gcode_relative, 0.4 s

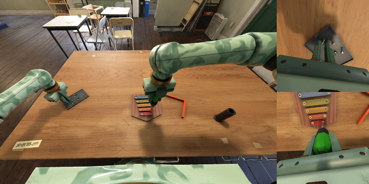R 394 -79 185, 0 1 -100, 17 -99 -1, 34. L 490 462 25, 0 0 -100, 99 -11 0, 11. Base. Camera 166 -1 542, 60 -1 -80, -1 -100 0

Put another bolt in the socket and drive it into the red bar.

T1 G91 G1 X1.7 Y-1.5 Z-0.2 A0.0 B0.0 C0.0 S0.0
T2 G91 G1 X-0.2 Y0.2 Z-9.5
